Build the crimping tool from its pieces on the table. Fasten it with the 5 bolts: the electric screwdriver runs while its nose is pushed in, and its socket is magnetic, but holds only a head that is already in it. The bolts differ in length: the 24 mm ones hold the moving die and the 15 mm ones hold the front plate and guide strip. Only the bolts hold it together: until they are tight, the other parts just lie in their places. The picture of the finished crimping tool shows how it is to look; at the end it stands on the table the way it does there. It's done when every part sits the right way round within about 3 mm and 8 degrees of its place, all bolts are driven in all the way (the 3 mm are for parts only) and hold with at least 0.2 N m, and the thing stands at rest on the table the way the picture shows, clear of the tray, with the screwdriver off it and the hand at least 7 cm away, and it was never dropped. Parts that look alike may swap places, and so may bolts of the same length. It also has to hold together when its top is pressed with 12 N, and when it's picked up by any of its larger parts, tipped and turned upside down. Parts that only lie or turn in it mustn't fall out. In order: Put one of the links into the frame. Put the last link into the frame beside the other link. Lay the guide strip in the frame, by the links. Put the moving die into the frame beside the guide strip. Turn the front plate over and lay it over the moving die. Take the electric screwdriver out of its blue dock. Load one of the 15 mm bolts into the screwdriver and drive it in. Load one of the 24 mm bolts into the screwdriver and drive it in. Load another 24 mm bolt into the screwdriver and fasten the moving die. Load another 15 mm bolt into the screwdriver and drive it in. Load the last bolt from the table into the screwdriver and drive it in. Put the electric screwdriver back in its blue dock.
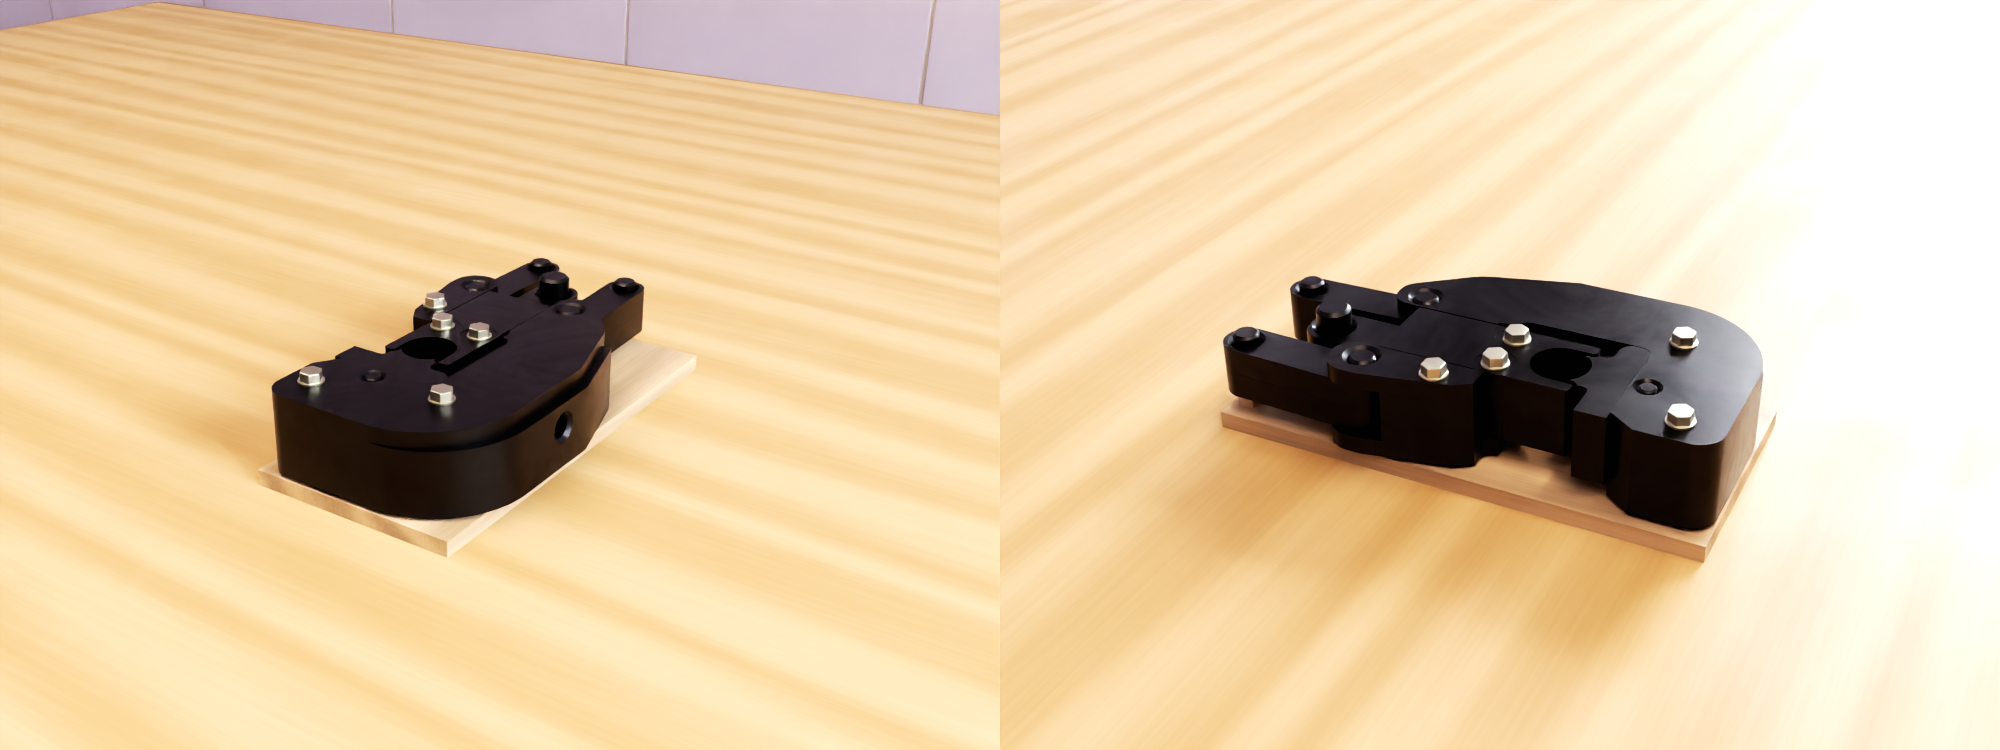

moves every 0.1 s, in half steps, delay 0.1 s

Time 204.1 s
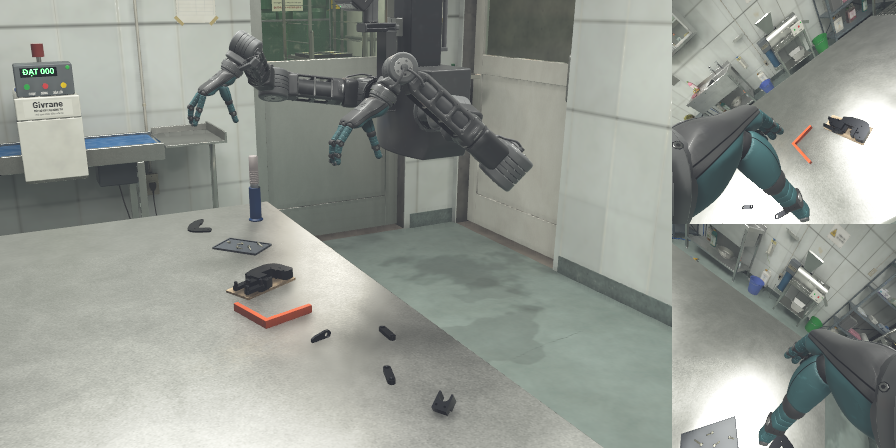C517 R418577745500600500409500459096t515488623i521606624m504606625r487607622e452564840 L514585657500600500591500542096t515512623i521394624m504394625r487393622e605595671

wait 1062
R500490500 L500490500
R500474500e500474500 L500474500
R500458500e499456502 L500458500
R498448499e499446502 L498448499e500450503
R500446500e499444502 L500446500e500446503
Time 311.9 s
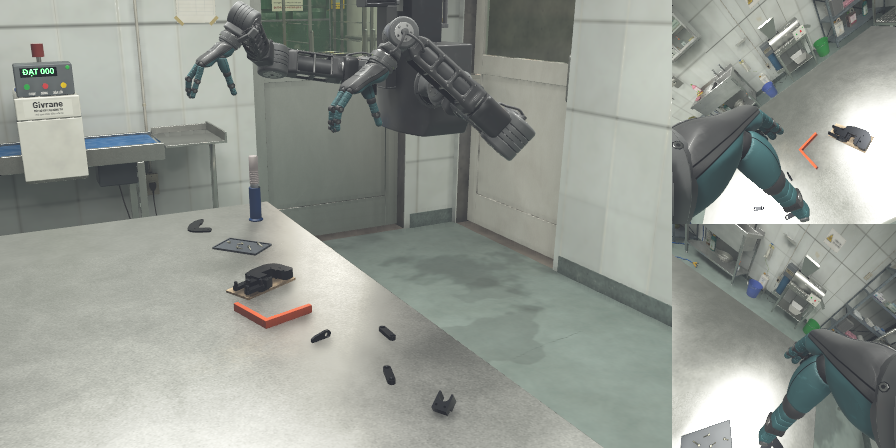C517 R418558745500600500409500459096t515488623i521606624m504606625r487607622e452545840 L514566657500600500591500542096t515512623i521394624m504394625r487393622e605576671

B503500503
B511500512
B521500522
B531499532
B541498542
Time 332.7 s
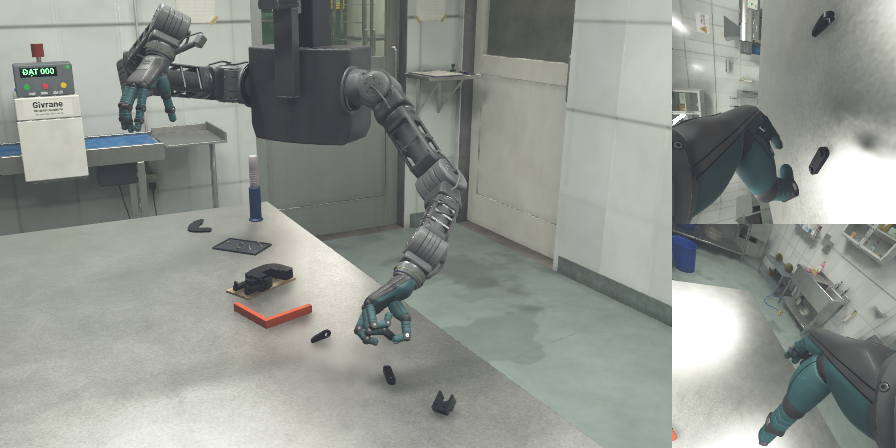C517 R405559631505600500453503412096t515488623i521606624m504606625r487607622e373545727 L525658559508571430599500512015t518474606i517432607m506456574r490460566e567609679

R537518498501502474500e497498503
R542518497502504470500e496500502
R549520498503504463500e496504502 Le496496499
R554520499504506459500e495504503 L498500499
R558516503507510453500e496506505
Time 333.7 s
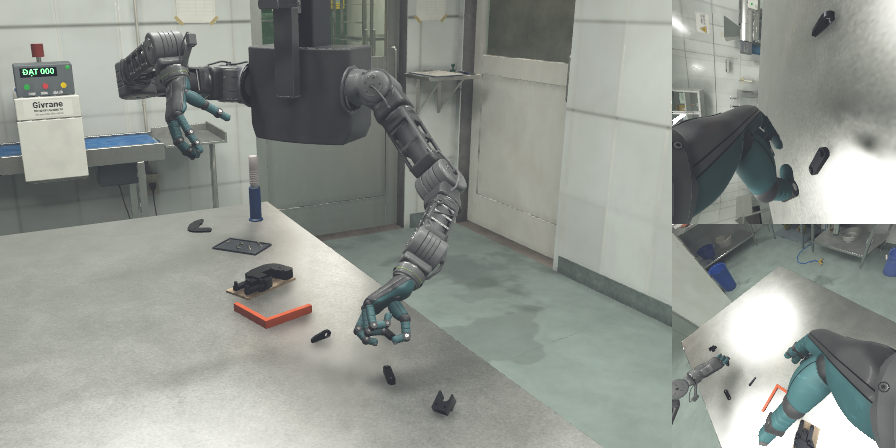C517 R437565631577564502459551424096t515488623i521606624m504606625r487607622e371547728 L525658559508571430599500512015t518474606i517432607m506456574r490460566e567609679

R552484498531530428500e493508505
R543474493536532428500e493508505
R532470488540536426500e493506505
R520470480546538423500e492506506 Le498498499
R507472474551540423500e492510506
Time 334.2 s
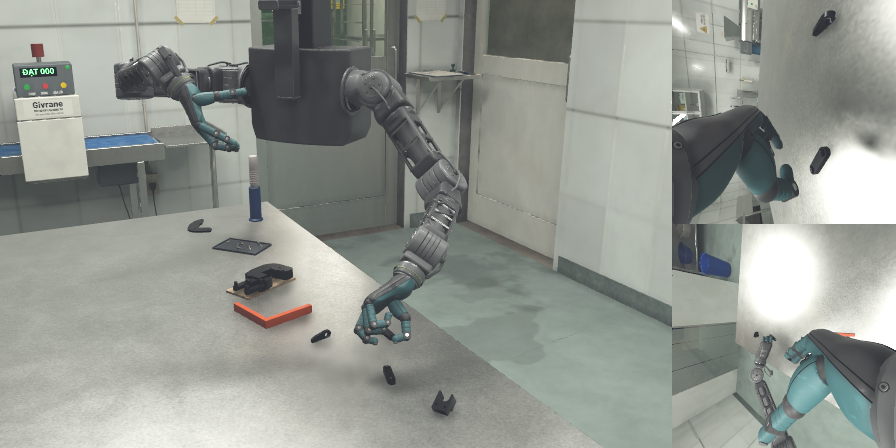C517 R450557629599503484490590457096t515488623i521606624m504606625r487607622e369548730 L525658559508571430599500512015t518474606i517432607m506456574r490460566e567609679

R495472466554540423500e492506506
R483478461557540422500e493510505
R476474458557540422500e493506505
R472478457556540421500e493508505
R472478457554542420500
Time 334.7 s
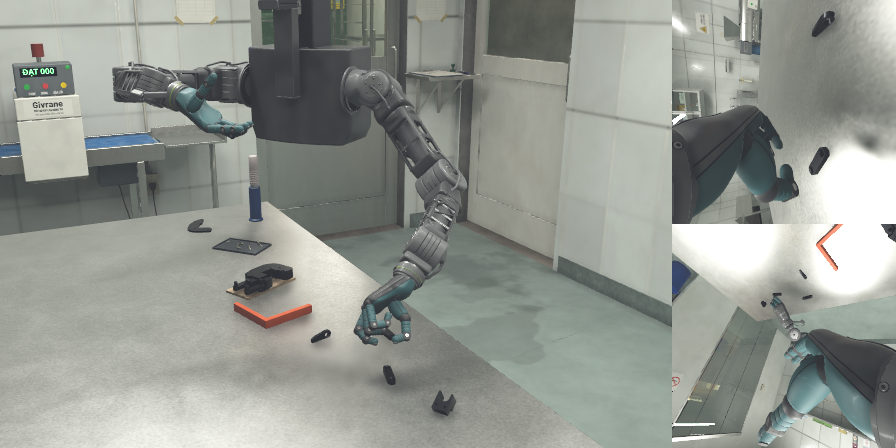C517 R445547617566458438552586498096t515488623i521606624m504606625r487607622e367550731 L525657559508571430599500512015t518474606i517432607m506456574r490460566e567609679

R472486459556542421500e497508503
R472496465554540423500
R469518468556540427500
R467544471558540434500
R469574478560540444500
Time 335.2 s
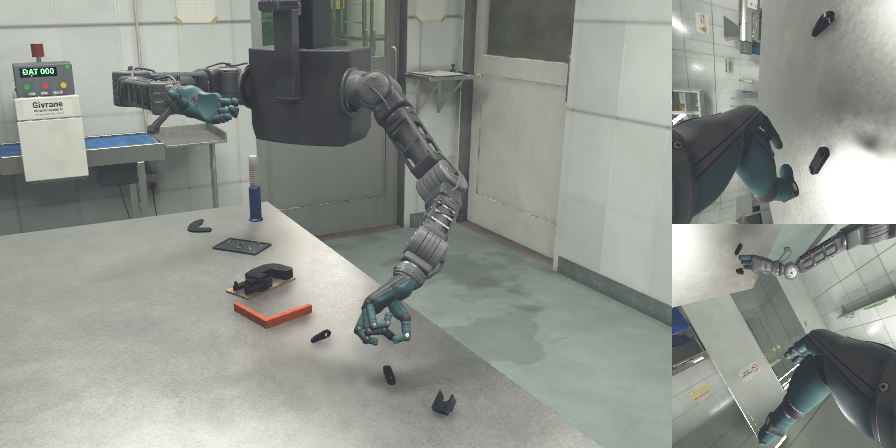C517 R435549605505475403596528498096t515488623i521606624m504606625r487607622e366553731 L525657559508571430599500512015t518474606i517432607m506456574r490460566e568609679

R469596486561540452500e505510494
R474610496560540459500
R481620510560538465500
R486618522558534471500
R489614533555532476500
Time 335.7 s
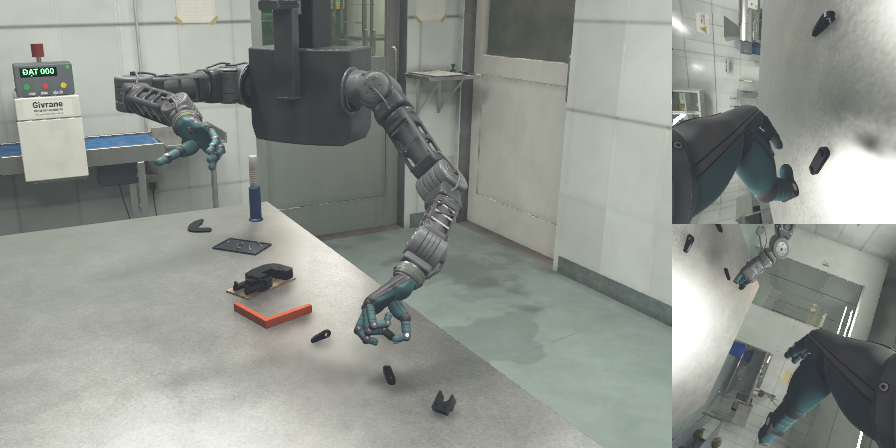C517 R426579604470534411594497466096t515488623i521606624m504606625r487607622e368556730 L525657559508571430599500512015t518474606i517432607m506456574r490460566e568609679

R493604539551528481500
R497594543547526483500
R500582545543522487500
R503570548539518489500
R503558545533516492500
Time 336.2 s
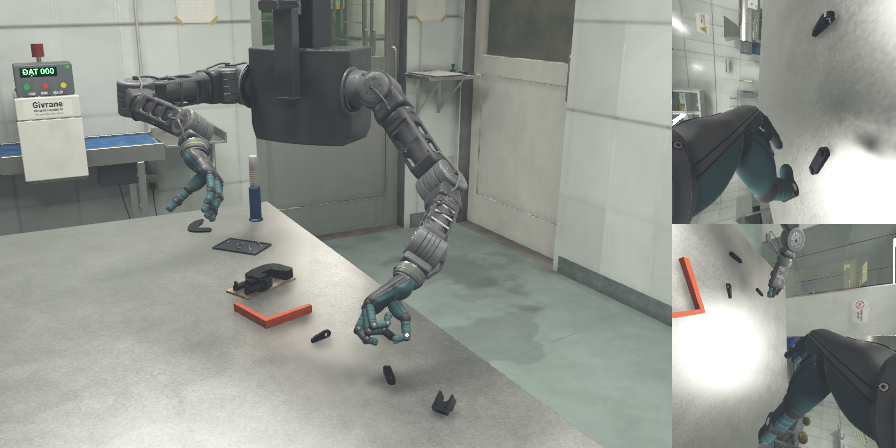C517 R424607617460573445583502444096t515488623i521606624m504606625r487607622e370559728 L525657559508571430599500512015t518474606i517432607m506456574r490460566e568609679

R504546538528514495500
R505534531522510496500
R503524521517506496500
R499514513510504498500
R500504506
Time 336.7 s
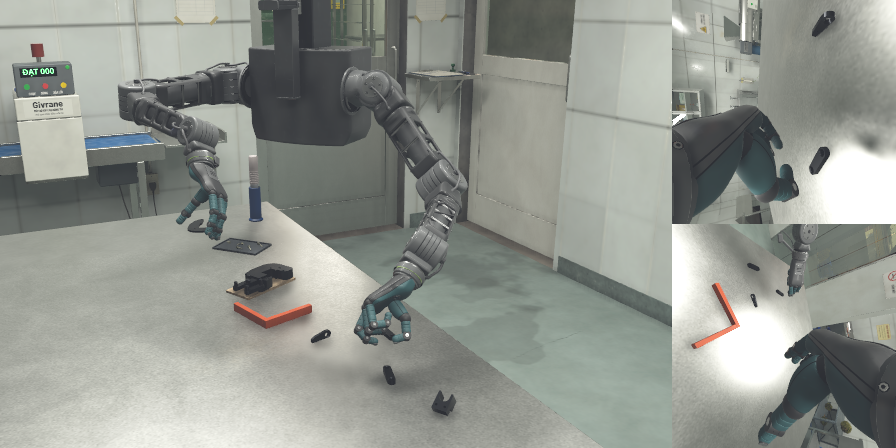C517 R425618627460585466577511437096t515488623i521606624m504606625r487607622e371561728 L525657559508571430599500512015t518474606i517432607m506456574r490460566e568609679

hold
R500500500
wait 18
L500504500
L501522498
L505540497
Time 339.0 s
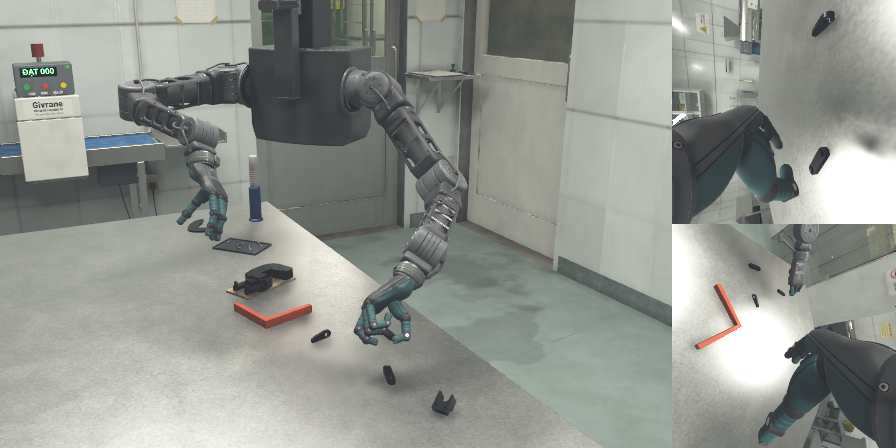C517 R425618627460585466577511437096t515488623i521606624m504606625r487607622e371561728 L525658559508571430599500512015t518474606i517432607m506456574r490460566e567609679

L505556497
L504562498503500500500
L501550498
L501532498
L503516500
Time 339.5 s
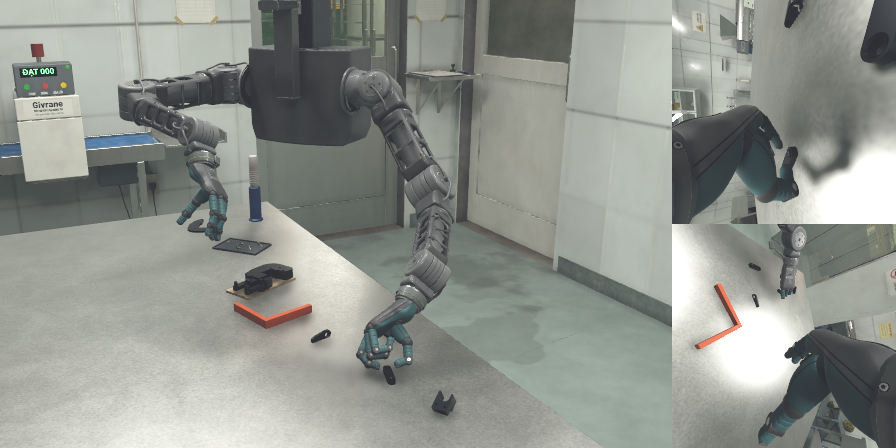C517 R425618627460585466577511437096t515488623i521606624m504606625r487607622e371561728 L526671559508572431599500511015t518474606i517432607m506456574r490460566e560612677

hold
L502504501t500500501
Li500500501
hold
Lt500501501
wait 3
Li499500501
hold
Lt501501501
Lt501498501i500503501
Lt501497499i501503499m500500499r500500499
L502502501t501493498i501507497m500500497r500500497
Lt501491497i502509496
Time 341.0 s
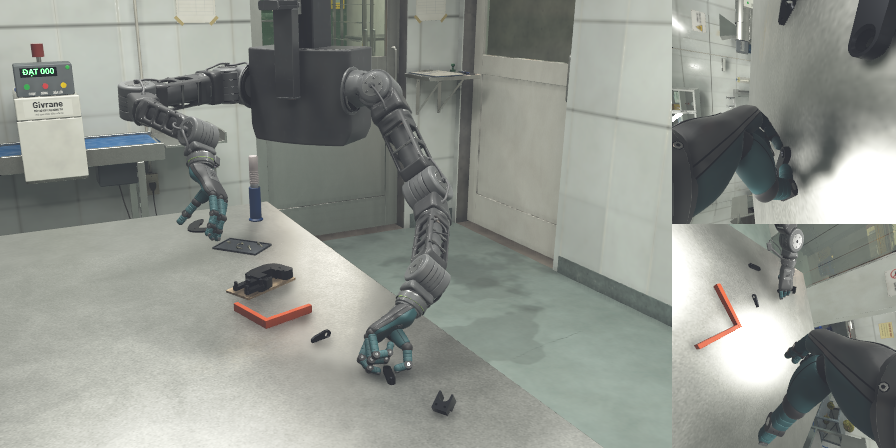C517 R425618627460585466577511437096t515488623i521606624m504606625r487607622e371561728 L526673558508571430599500511013t517473606i517434608m506456574r490460566e559612677

Lm500500497r500500497
Lt501494499i501505499m500500497r500500497
L498502499t501494498m500500497
Lt501494498i501506498m500500497r500500497
Lt501493498i501507498m500500497r500499497
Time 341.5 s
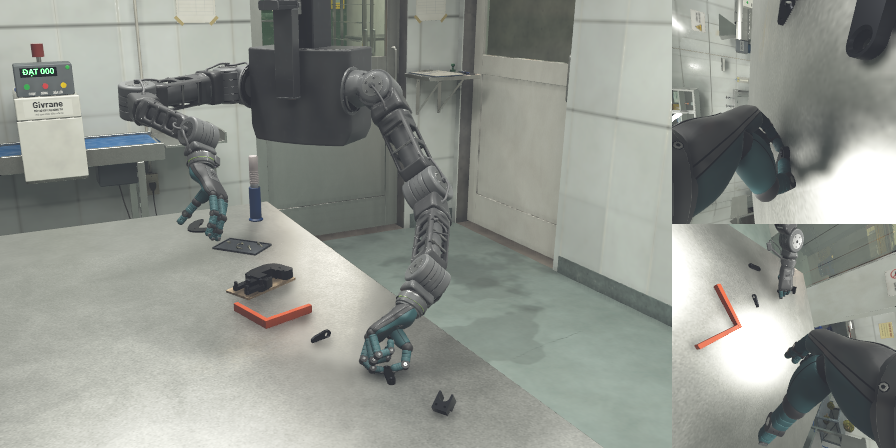C517 R425618627460585466577511437096t515488623i521606624m504606625r487607622e371561728 L527673558508571431599500512004t518466605i519439606m507456569r490460561e559612677

Li501508498m500500497
Lt501492497i501508497m500500497r500499497
L500502500m500500497
Lm500499498r500499498
Lm500499498
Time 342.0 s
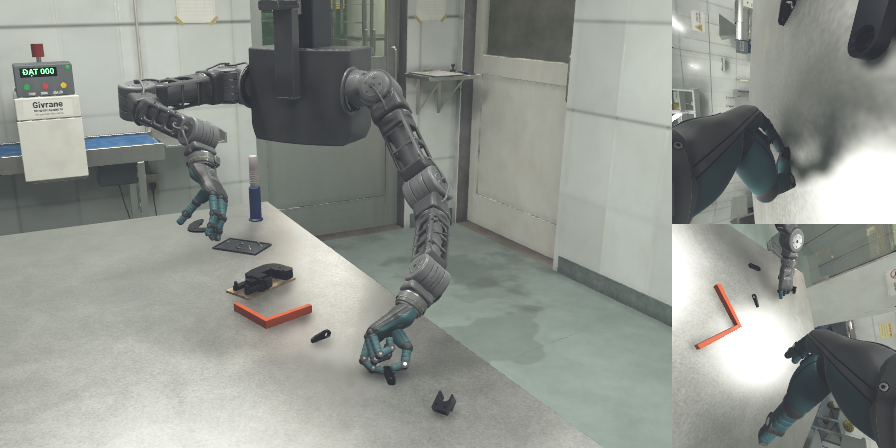C517 R425618627460585466577511437096t515488623i521606624m504606625r487607622e371561728 L526673558508572431599500511004t518466605i519440607m507456564r490458557e559612677

Lr500499499
Lr500499499
hold
Li501508496
hold
Le472514508
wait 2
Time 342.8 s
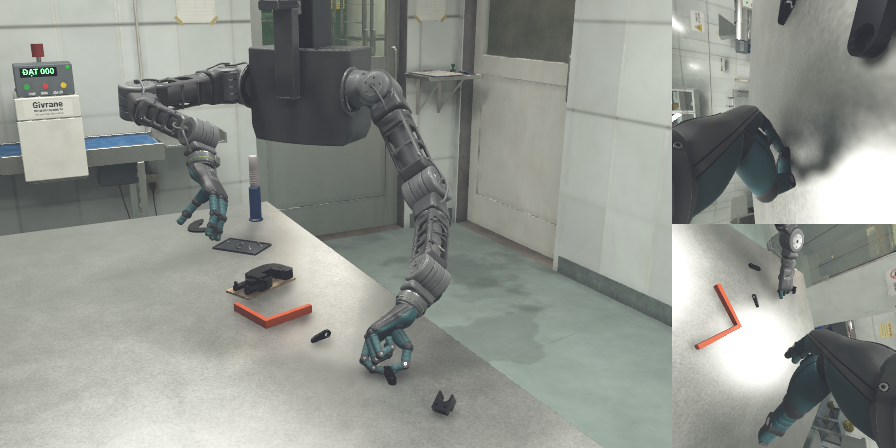C517 R426618627460585466577511437096t515488623i521606624m504606625r487607622e371561728 L527673558508571430599500511004t518466606i518440607m507455563r490457555e557613677

hold
hold
Lt501492497
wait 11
Li502509496
hold
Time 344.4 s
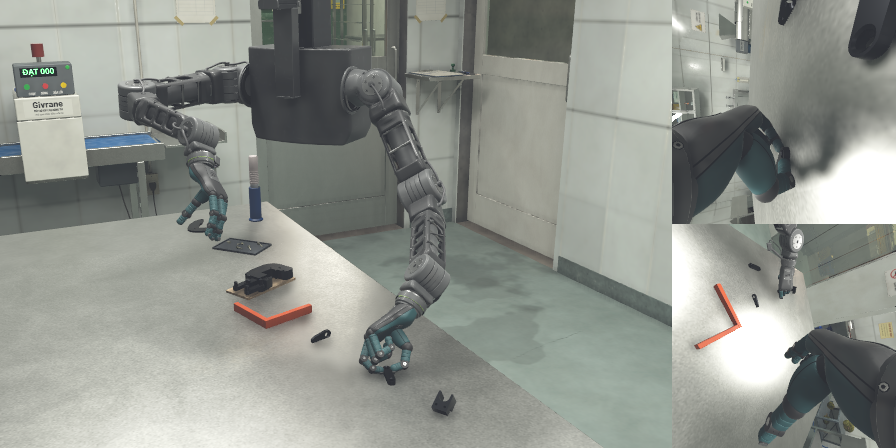C517 R425618627460585466577511437096t515488623i521606624m504606625r487607622e371561728 L526673558508571431599500512004t517466605i518439607m507455563r490457555e555614678

hold
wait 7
Rr500499500
Ri501500500m501500500r500480501
Ri502500500r501448487
Ri502500500m502500500r502437457 Li501509495
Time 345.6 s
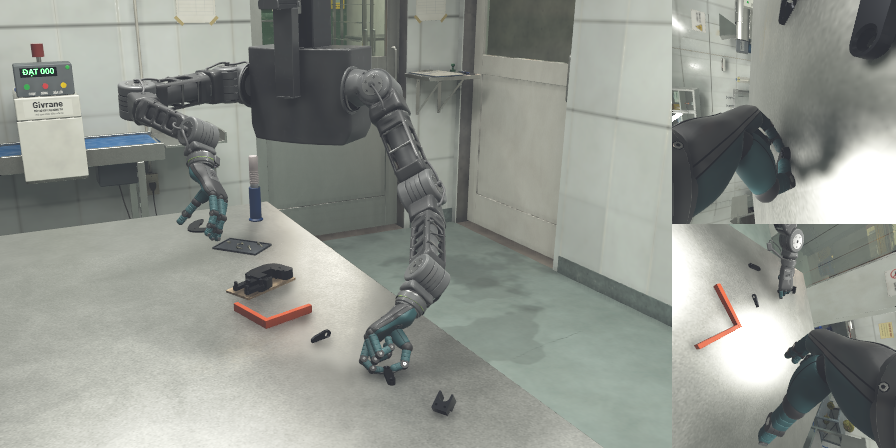C517 R425618627460585466577511437096t515488623i521606624m504606625r487601622e371561728 L526673558508571430599500512004t518466606i519440607m507455563r490457555e555614678

Rr502458447
Rr502486461
Rr501499487
Rr500501495
hold
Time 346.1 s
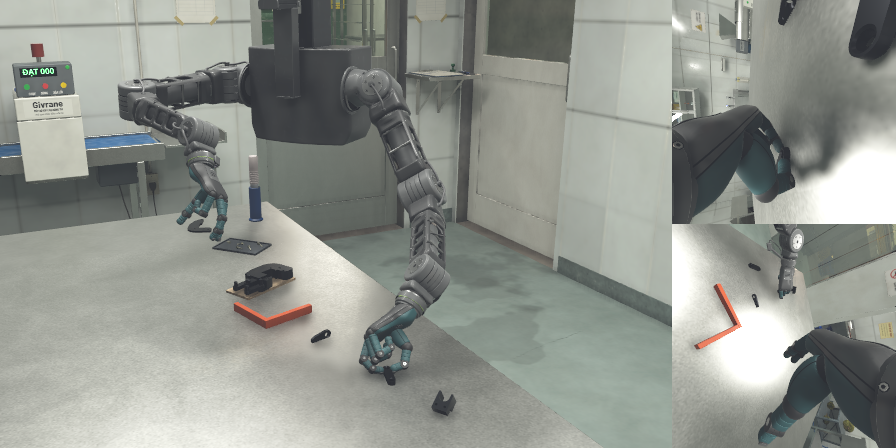C517 R425618627460585466577511437096t515488623i523606624m506606625r490540569e371561728 L526673558508571431599500512004t517466606i518440607m507455563r490457555e555614678

hold
Rr500500499
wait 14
Rt500502501i501497501m500498500 Lt501493497
R503502500501500498500t500504501i500495501 L502488501
R507504498502498494500t500513503i500491503m500493501r500500498 L502468501
R511504496505498488500t500523504i499486502m500487501r500500497 L493446508498504499500
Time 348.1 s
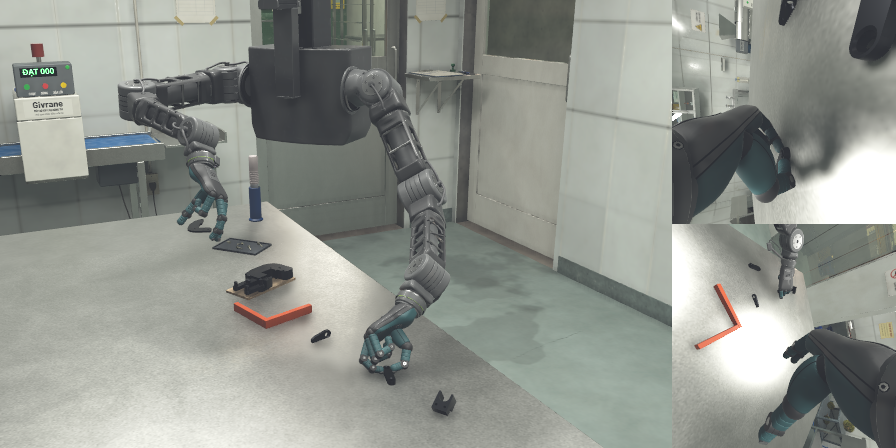C517 R425618627460585467577511437096t515490624i524603625m506605625r490540566e371561727 L526672559508572431599500512004t518466606i518440607m507455563r490457555e556614678

R515506495506498484500t501531503i499483501m500483500r500500497 L480438517500508497500t500492497
R521508494506496481500t500521501i500488500m500489499r500500497 L458444535501516496500
R522510493507494480500t501517499i500492498m500492499r500500497 L440458554501522493500
R522510493508496478500t500507497i500496498m500495499r500500497 L432468566501526493500
R524510491508496475500t501516494i500484497m500485498r500501497 L428472573502528491500
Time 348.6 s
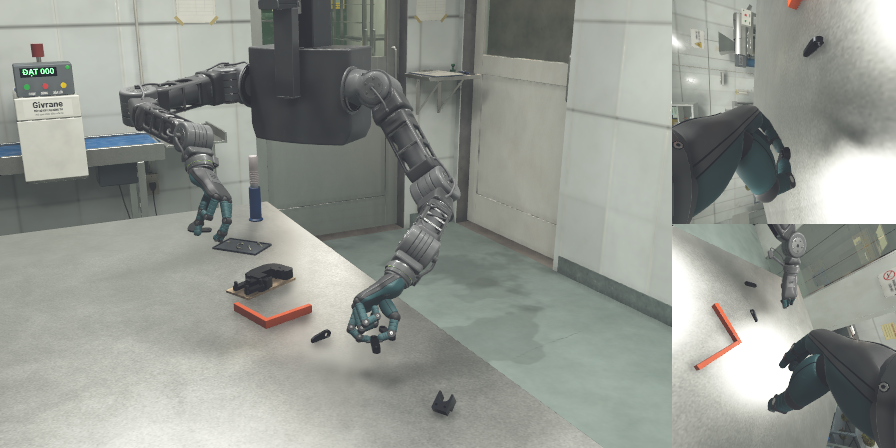C517 R431620626474592471580503440048t516522627i523583627m506587625r490541562e372565727 L518658566504571430600496501004t518466606i518440607m507455563r490457555e565614683

R522512493508496475500t501520491i500477495m500477496r500501497 L430474571504528490500
R522514493507496477500t501517493i499480496m500480497r500501497 L433476571504526490500
R522512496507496477500t500502499i500493499m500491499 L435476571502526489500
R521510497508494478500t498481505i501509503m500505503r500499508 L436478574502524489500
R521512494508496478500 L434480575502524489500
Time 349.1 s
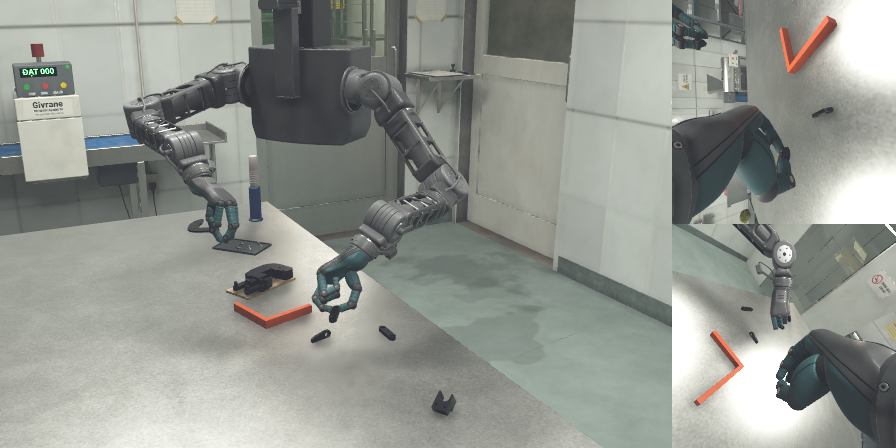C517 R438624624497597477581489443002t517544619i522559622m506563622r490542557e375573726 L499651586494573432596486476004t518466606i518440607m507455563r490457555e571613687

R522512493507496477500 L433482574503524487500
R522512493508496475500t500495501 L433484574503522487500
R522512493510496477500 L431482573503522487500
R525514493508496478500 L433480574503522487500
R526514491507496477500 L434478575502520486500e472508489
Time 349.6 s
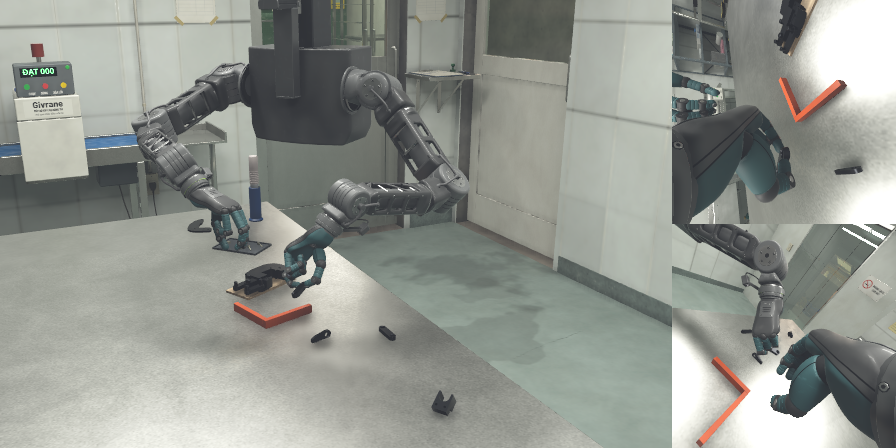C517 R445627623519597486580476445031t515524624i524569625m506570625r490541566e382582724 L481646607488575435586475456004t518466606i518440607m507455563r490457555e570613685

R522514493507496480500 L441482576502520486500
R518512495506496484500 L444482573502518489500
R512508495503498487500 L457486558501514490500
R508504497504498490500 L470490540501510493500
R503504500 L483494522501506496500
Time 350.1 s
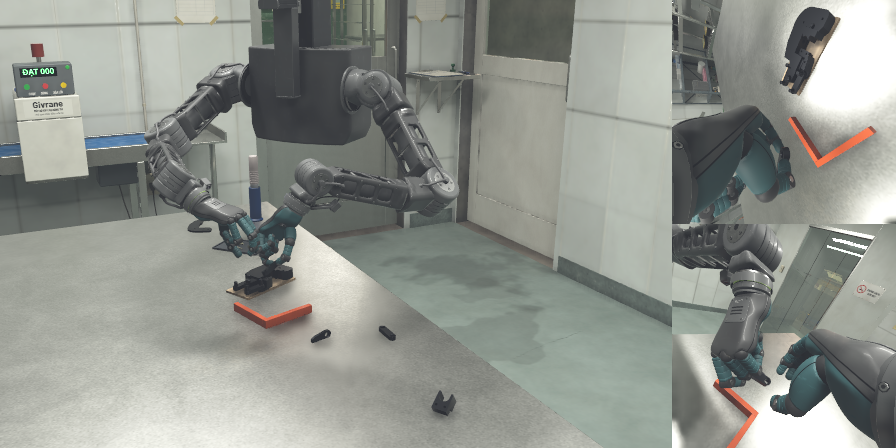C517 R451630621537593492577465446031t515524624i524569625m506570625r490541566e390588722 L465641626487577438574466442004t518466606i518440607m507455563r490457555e563614682

hold
R501500498 L499500502
hold
hold
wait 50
R504504501
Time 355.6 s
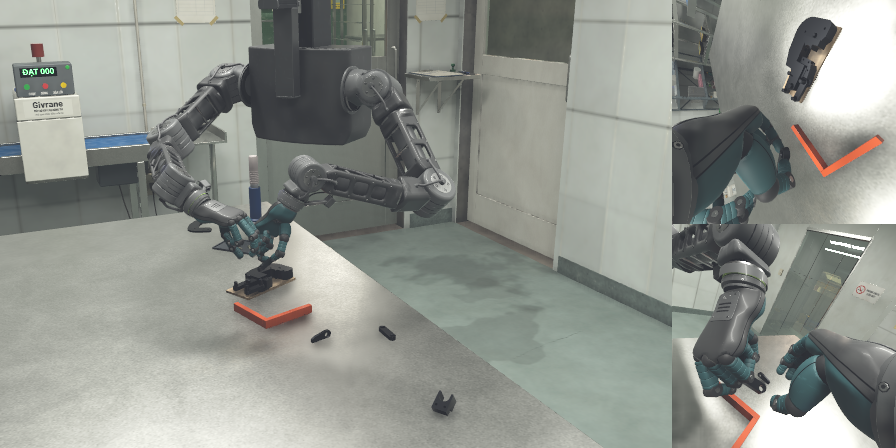C517 R452630621538592494576465446031t515524624i524569625m506570625r490541566e392588721 L463641630487578438572465440004t518466606i518440607m507455563r490457555e561615682

R513512506500498497500
R522522511500494497500
R527532515501492498500
R525536514501494498500
R520530507e511508499
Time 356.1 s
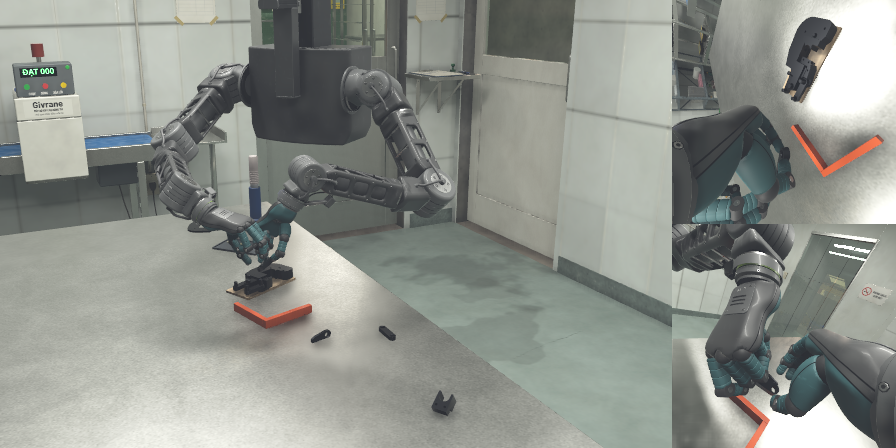C517 R457636624540592496578464449031t515524624i524569625m506570625r490541566e394591721 L463641630487578438572465440004t518466606i518440607m507455563r490457555e561615682

R511518502
R503506500
R500502500
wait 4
Rt500505500i500495500m500496500
hold
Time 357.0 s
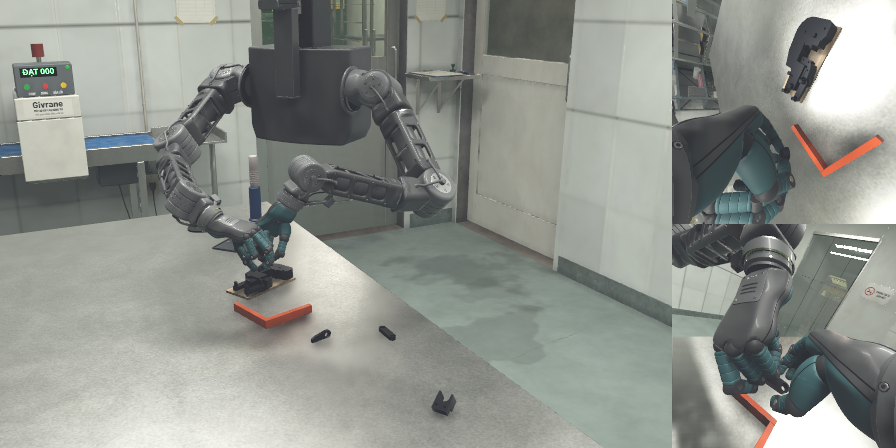C517 R459639625540591496578463450031t515524624i524569625m506570625r490541566e396592721 L463641630487578438572465440004t518466606i518440607m507455563r490457555e561615681

Rt500505500i500495500m500496500
Rt500504500i500495500m500496500
Rt500504500i500495500m500496500
Ri500494500m500496500
Rt500504500i500499499m500496500
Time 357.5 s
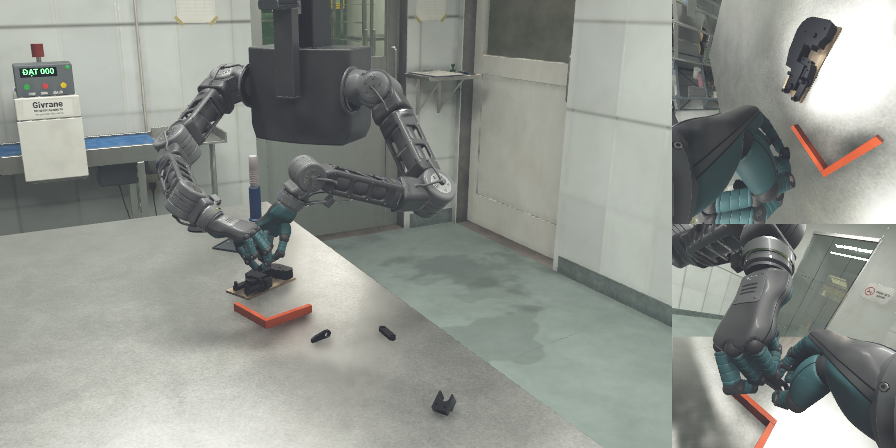C517 R459639625540591496578463450017t515531624i524562626m506564625r490541566e396592721 L463641630487578438572465440004t517466606i518440607m507455563r490457555e561615682

Rt500504500i500500499m500496500
Rt500499500m500496500
Rt500501500m501500500
Rt500507498i499496499m500498499r500500499
Rt501514496i499494499m500496498r500500497
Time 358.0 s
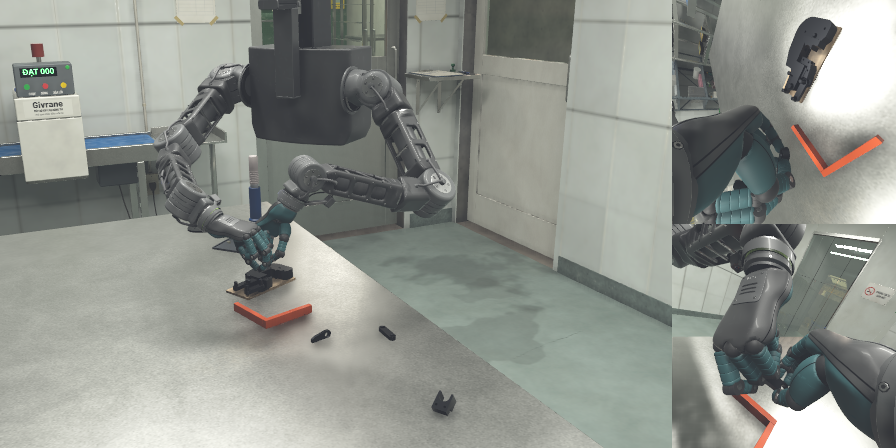C517 R459639625540591496578463450014t515531625i524562625m506560625r490541566e396592721 L463641630487578439572465440004t517466606i518440607m507455563r490457555e561615682

Rt501516495i499492498m499493497
Rr500500497
Rt501515495i499491497m499492496r500500497
hold
Rm500493497r500501497
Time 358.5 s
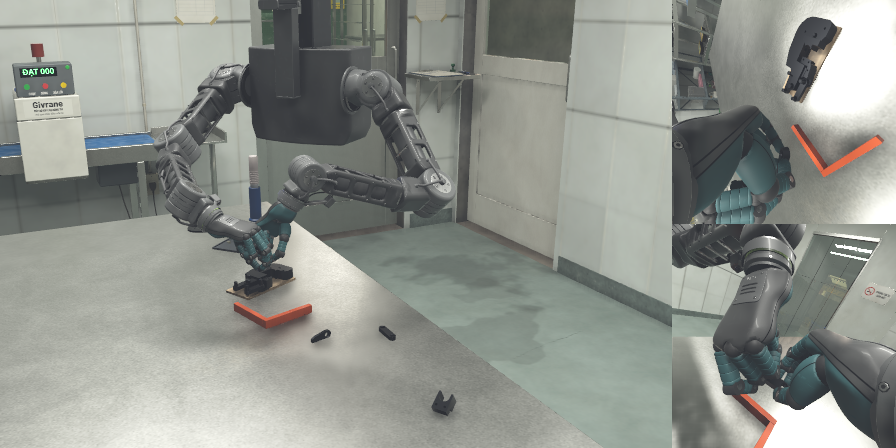C517 R459639625540591496578463449011t515534624i524560625m506559625r490541561e396592721 L463641630487578438572465440004t518466606i518440607m507455563r490457555e561615682

Rr500501497
hold
Rr500501497 Lt500494498i501507496
Lt500498499i501503498
Lt500501500i500499500
Rr500501499 Lt500503500i500497500
Rr500501500 Lt500505500i499495500
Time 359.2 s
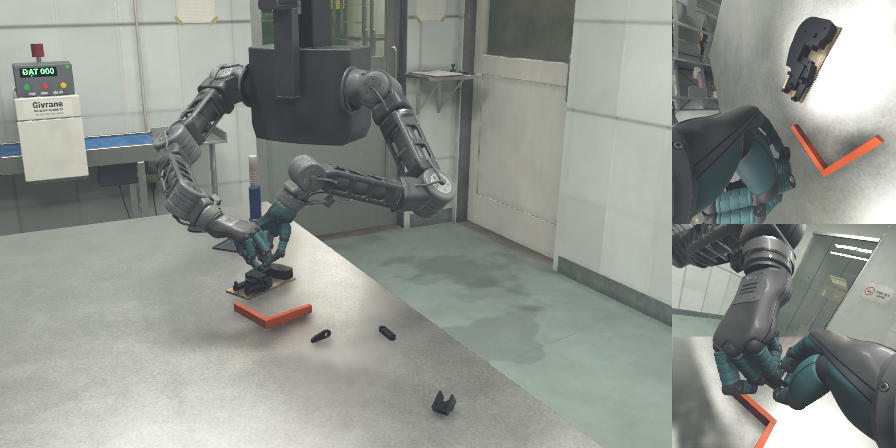C517 R459639625540591496578463449010t515534624i524560625m506559625r490543556e396592721 L463641630487578438572465440006t518468606i518438607m507455563r490457555e561615682

Lt500507501i499494500m500501505r500502504
Rt502515495 Lt500504500m500502507r500503506
Lm500501509r500503507
Lt500502500i500498501r500501506
Li500499500m500499504r500500504
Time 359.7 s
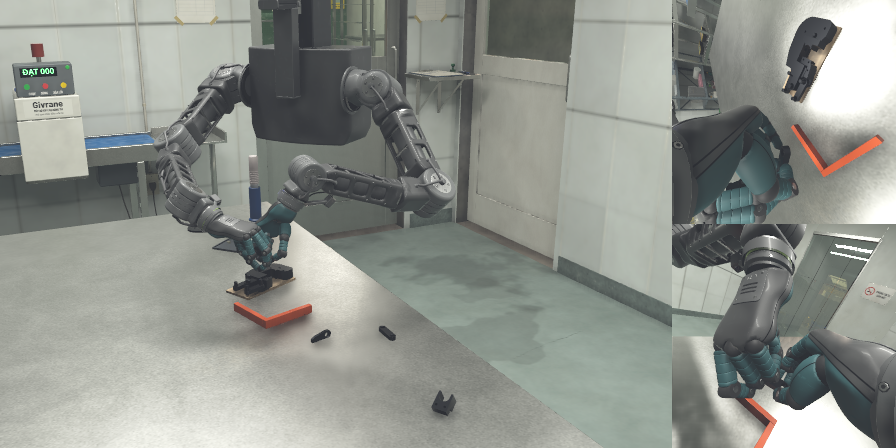C517 R459639625540591496578463450010t515534624i524560625m506559625r490543556e396592721 L463641630487578438572465440014t518473606i517432607m507457571r490460562e561615682

Li500499500r500499503
L502490510m500500502
L504476520r500500501
L509462529
L512452535
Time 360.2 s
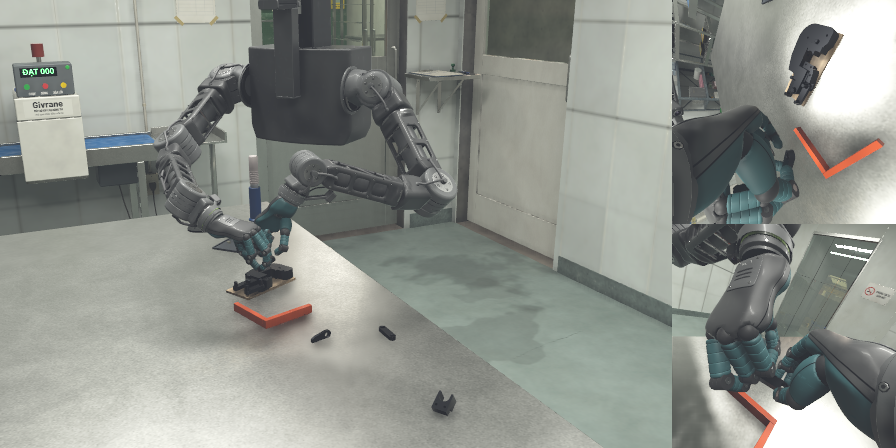C517 R459639625540591496578463450010t515534624i524560625m506559625r490543556e396592721 L464637632487578438572465440016t518475607i517431607m507457574r490460566e562614682

L509458532
L505470525
L502484513
hold
Rt503515495
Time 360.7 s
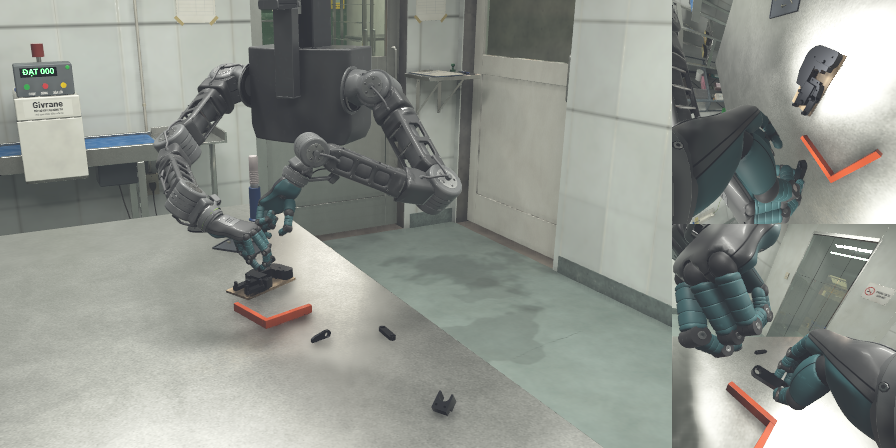C517 R459639625540591496578463450010t515534624i524560625m506559625r490543556e396592721 L466629639487578438572465440016t518475607i517431607m507457574r490460566e565612681

hold
hold
Rt502515495i498492497
hold
hold
hold
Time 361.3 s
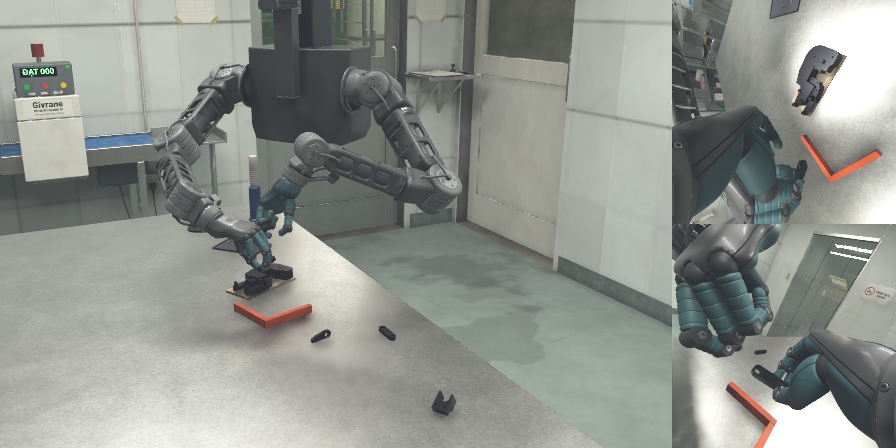C517 R459639625540591496578463450010t516534624i524560625m506559625r490543556e396592721 L466629639487578438572465440016t518475607i517431607m507457574r490460566e565612681

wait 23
Rt501515495
Rm500492497
hold
Rt502515495
hold
